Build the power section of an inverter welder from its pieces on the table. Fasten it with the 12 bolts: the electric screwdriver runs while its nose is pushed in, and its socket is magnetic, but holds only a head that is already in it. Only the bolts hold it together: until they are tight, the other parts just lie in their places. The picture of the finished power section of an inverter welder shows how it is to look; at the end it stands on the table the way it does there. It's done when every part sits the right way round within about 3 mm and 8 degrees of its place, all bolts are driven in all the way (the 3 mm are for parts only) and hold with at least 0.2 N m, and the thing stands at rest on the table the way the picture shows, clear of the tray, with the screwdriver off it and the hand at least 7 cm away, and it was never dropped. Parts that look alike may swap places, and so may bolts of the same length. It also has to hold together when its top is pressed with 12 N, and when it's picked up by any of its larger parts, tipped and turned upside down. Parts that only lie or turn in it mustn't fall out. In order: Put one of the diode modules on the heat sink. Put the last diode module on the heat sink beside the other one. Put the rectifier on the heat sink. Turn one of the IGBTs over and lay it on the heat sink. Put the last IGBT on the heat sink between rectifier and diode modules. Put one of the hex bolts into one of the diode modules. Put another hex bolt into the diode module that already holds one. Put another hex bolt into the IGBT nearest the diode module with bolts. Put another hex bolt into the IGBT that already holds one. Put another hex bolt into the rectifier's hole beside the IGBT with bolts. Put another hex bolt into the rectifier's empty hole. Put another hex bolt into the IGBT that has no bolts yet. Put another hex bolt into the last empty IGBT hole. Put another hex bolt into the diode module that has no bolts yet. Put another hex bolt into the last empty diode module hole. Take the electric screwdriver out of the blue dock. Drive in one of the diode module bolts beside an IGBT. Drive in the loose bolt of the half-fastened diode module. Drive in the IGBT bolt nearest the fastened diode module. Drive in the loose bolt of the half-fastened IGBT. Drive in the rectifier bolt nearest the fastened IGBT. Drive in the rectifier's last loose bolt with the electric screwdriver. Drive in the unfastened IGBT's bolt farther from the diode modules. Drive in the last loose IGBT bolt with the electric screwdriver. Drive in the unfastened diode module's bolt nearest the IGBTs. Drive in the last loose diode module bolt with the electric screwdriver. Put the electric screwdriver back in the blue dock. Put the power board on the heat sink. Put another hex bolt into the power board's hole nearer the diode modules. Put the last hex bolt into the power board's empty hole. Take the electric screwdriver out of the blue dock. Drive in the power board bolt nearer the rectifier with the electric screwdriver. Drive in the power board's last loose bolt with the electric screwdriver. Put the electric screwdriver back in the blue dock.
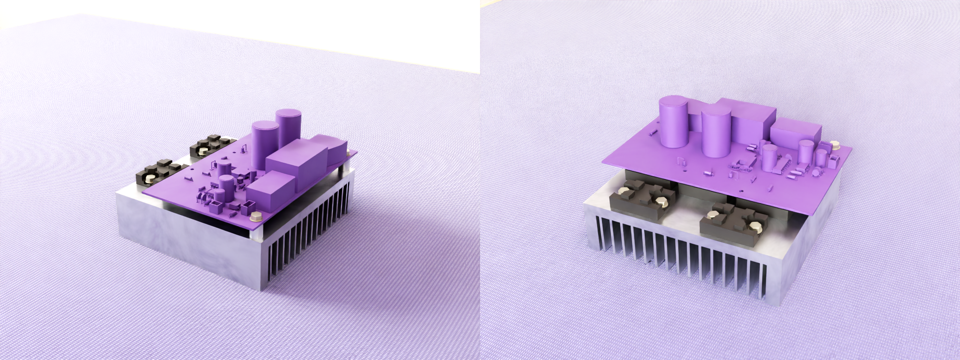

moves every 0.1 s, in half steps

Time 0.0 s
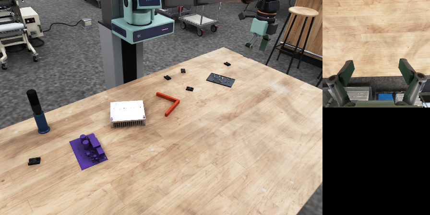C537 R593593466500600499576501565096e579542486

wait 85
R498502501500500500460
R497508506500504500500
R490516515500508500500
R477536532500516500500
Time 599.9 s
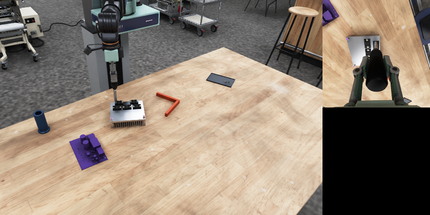C537 R454629474501600501481499598033e451573498

R502506499
R500506500
hold
R500508500
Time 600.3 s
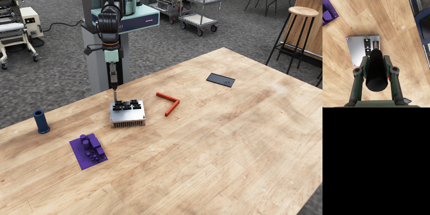C537 R454629474501600501482499598033e451573498

hold
hold
hold
hold
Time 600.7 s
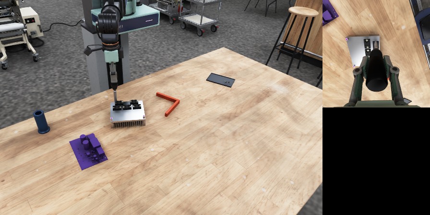C537 R454630474501600501481499598033e451573498

R500508500
hold
hold
hold
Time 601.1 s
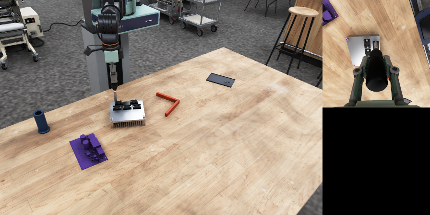C537 R454630474501600501481499598033e451573498

R502508499
hold
hold
hold
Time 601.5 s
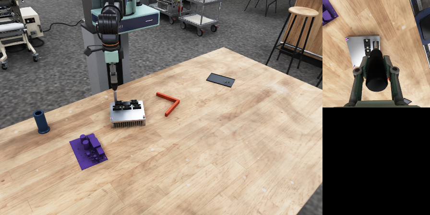C537 R454630474501600501481499598033e451574498

hold
R500508500
hold
hold
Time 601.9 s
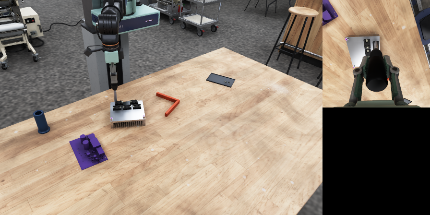C537 R454631474501600501481499598033e451574498

hold
hold
hold
R500508500
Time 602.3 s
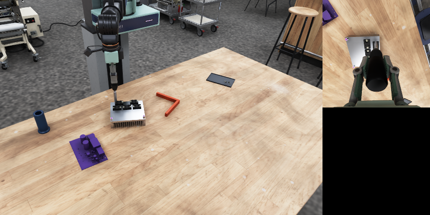C537 R454631474501600501481499598033e451574498

hold
hold
hold
hold
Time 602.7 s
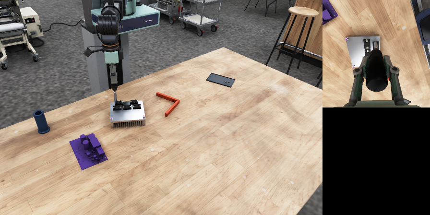C537 R454631474501600501481499598033e451574498

R503506501
hold
R502508499
hold
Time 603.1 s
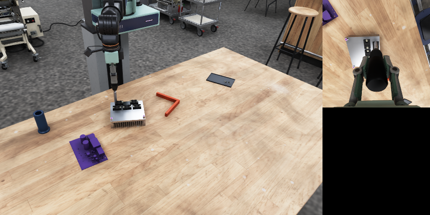C537 R454631474501600501481499598033e451574498

hold
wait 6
R500502500
R503494501
R503480501
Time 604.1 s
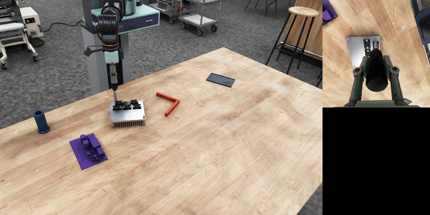C537 R454630474501600501481499598033e451574498

R508468502
R519464505
R534470508
R539484508
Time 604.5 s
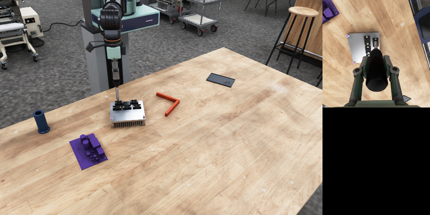C537 R457626474501600501482499598033e453570499

R538494506
R526498506
R515498503
hold
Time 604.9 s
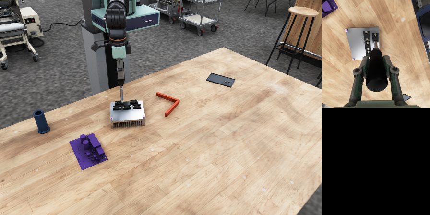C537 R461626475501600501482499598033e457570499

hold
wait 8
R500500500
R500504500
R499510498
